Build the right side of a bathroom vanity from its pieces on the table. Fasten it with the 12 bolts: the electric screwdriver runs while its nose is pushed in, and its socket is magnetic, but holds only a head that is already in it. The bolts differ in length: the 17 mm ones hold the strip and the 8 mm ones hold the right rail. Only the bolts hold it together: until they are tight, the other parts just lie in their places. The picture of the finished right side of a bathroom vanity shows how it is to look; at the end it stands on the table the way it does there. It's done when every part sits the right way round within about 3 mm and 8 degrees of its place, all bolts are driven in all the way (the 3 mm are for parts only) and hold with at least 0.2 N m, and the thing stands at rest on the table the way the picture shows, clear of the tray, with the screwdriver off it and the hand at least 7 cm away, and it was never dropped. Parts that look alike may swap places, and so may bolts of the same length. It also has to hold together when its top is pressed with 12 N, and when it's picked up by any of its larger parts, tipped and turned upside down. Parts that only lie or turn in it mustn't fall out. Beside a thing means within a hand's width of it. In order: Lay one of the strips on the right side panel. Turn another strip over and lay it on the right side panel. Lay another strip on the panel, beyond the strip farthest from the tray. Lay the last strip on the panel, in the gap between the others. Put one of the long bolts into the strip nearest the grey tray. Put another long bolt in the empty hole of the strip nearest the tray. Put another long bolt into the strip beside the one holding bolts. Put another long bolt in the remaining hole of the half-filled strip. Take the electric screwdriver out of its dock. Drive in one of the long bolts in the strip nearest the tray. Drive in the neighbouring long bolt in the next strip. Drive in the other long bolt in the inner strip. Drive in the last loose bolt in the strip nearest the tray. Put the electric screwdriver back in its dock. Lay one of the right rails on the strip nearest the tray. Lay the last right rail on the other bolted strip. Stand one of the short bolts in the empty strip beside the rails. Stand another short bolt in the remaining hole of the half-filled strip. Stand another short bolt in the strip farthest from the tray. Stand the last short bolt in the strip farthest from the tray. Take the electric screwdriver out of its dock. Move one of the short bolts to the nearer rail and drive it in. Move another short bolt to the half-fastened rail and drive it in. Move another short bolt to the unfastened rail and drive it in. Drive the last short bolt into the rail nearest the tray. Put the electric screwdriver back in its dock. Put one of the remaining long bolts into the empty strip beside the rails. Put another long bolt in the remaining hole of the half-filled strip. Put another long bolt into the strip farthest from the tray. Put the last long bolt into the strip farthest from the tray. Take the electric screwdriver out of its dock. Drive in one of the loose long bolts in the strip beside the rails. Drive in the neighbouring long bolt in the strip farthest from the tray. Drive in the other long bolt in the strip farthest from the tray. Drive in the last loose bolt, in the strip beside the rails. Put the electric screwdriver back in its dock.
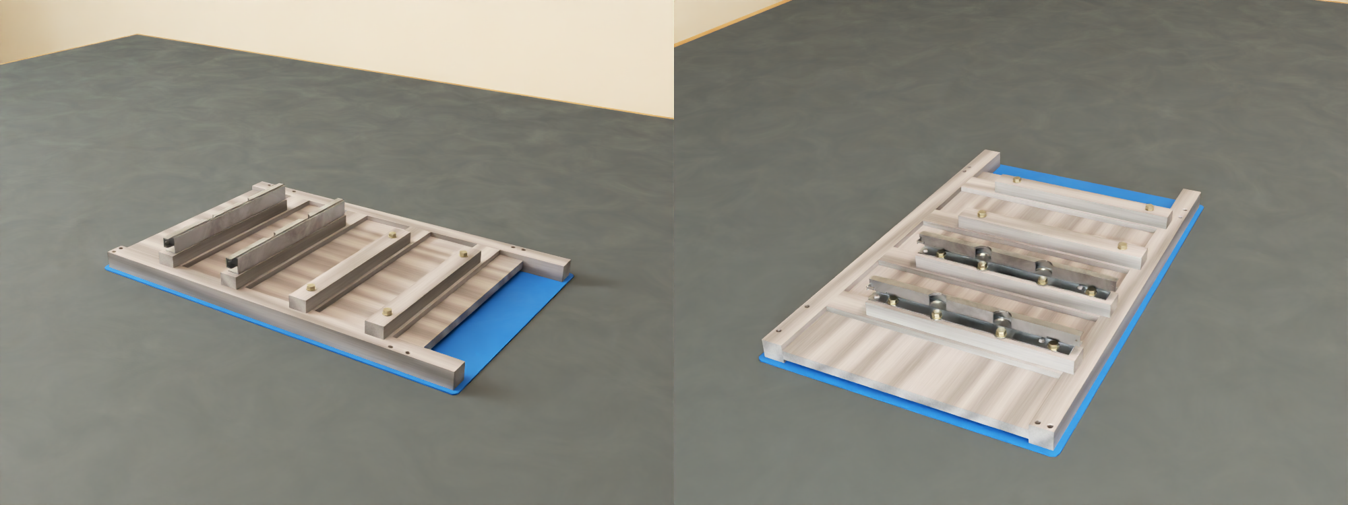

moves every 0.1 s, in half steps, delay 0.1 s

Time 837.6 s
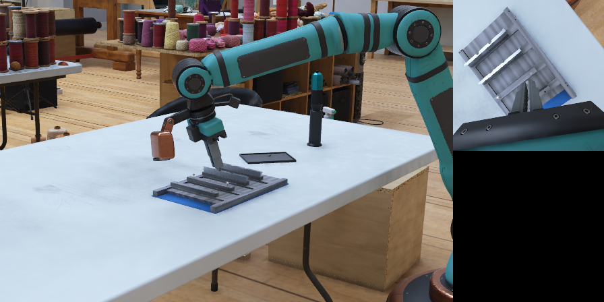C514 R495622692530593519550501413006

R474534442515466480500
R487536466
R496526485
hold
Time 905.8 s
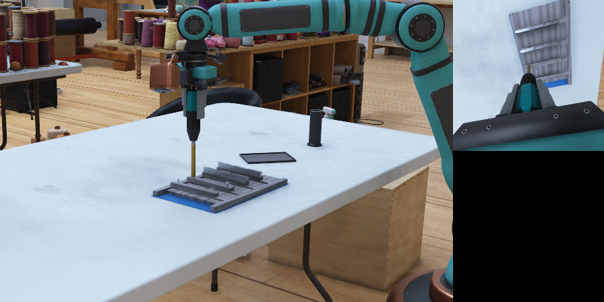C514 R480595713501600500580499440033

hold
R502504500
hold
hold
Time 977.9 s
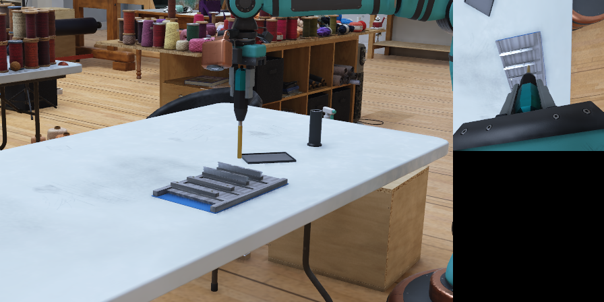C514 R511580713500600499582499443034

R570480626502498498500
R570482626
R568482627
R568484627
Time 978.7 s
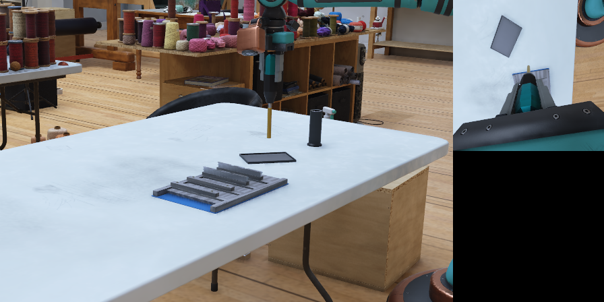C514 R532576752501600499584498445034

R568482627
R568482629
R568482629
R568480629502498500500
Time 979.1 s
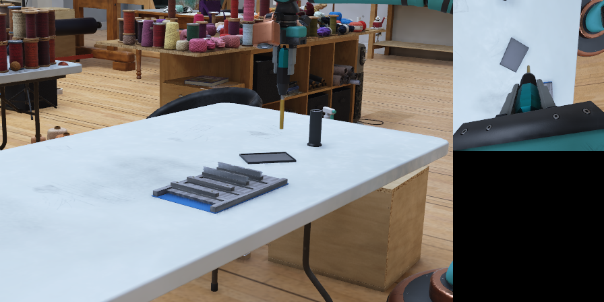C514 R541574772501600499584499446034

R568480627
R568482627
R568482627
R568484627502498498500
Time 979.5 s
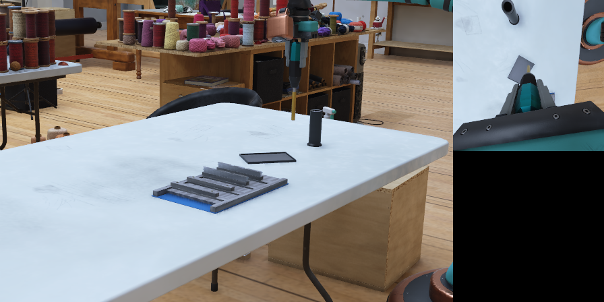C514 R552572792500600499585499447034

R570482628
R570484628
R568482627
R565488625500498500500
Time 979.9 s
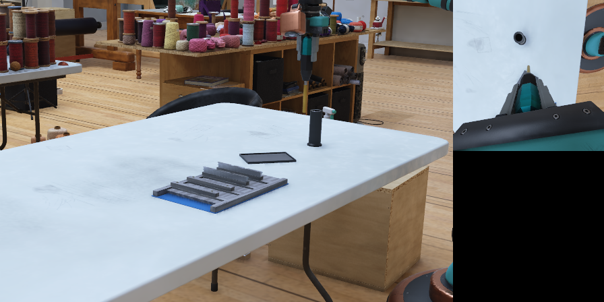C514 R562570812501600499585499447034

R561500618
R551522594
R536548560
R518570529
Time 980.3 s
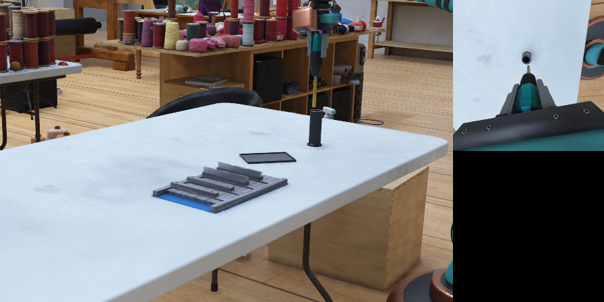C514 R571570830500600498585499448034

R509582509
R504588501
R502588498
R500586498
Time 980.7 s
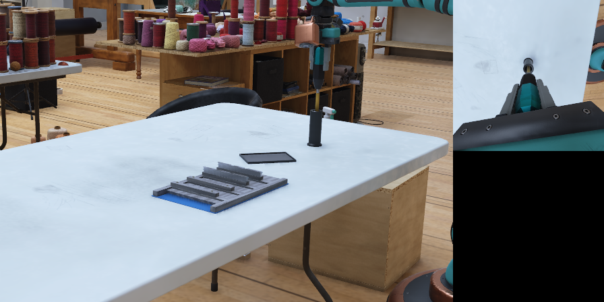C514 R573582834501600499585499448034

R500580498
R500566498
R503548496
R502528498
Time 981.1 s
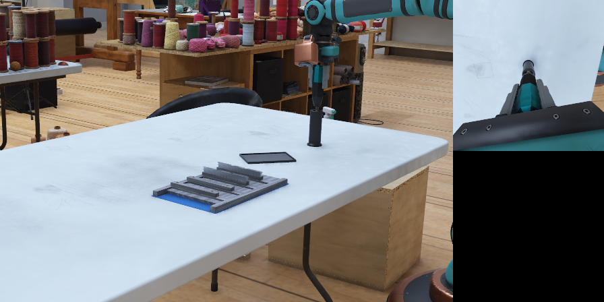C514 R573596834501600499585499448034

hold
R502504500
hold
hold
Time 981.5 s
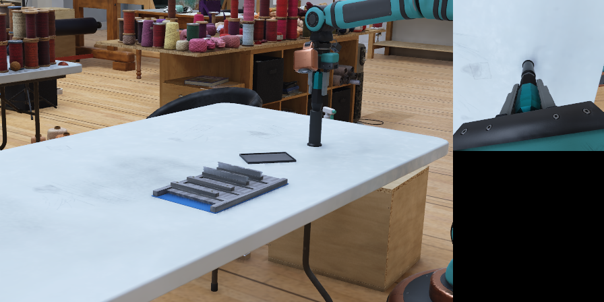C514 R573599834500600498586499448034

hold
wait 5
R504498501502500498522
hold
hold
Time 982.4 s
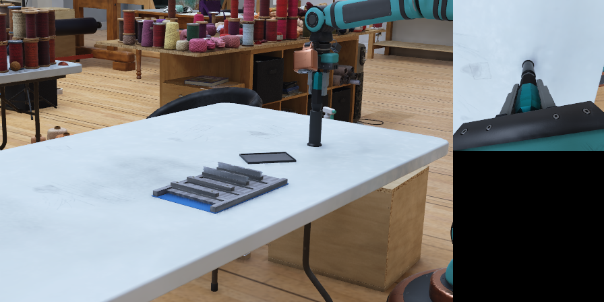C514 R573600834500600498585499448037

hold
R500492498
R500480498
R500460500
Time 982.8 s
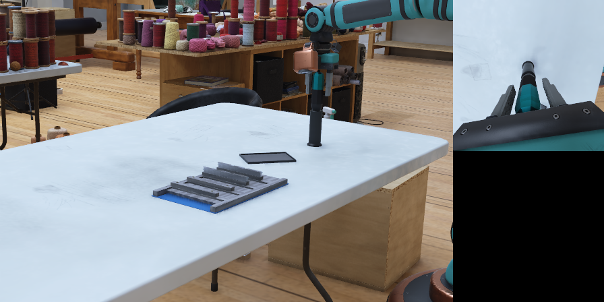C514 R573600834501600499585499448056

R502440500
R502420498
R502408498
R502404498
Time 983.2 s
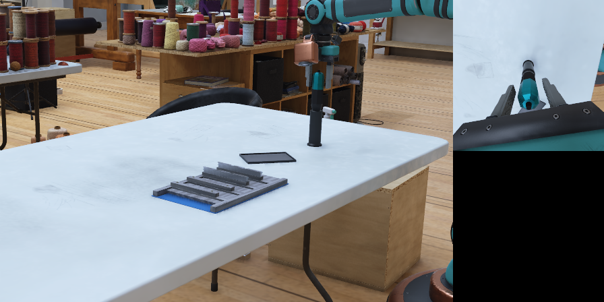C514 R573592834501600499585499448056

R502414498
R502430498
R500450498
R500466498
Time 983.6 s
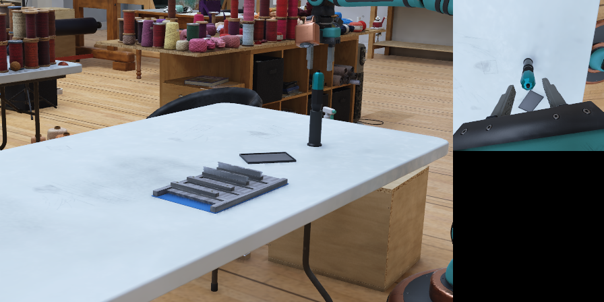C514 R573579834500600499586499448056

hold
hold
hold
hold
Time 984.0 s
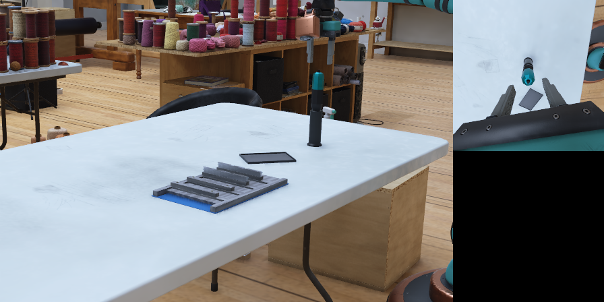C514 R573575834501600499585499448056

hold
hold
hold
hold
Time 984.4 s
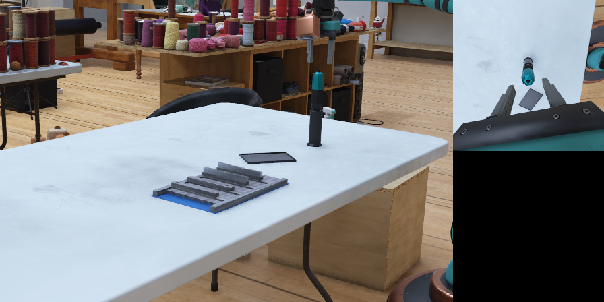C514 R573575834501600499585499448056

hold
hold
hold
hold
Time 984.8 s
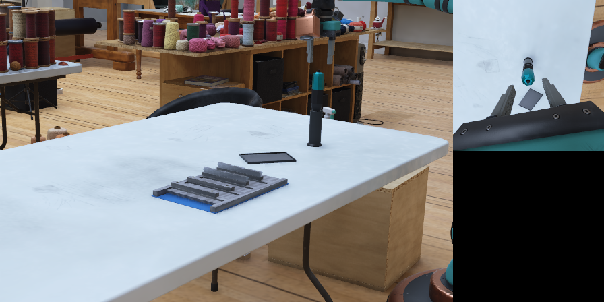C514 R573575834501600499585499448056

done
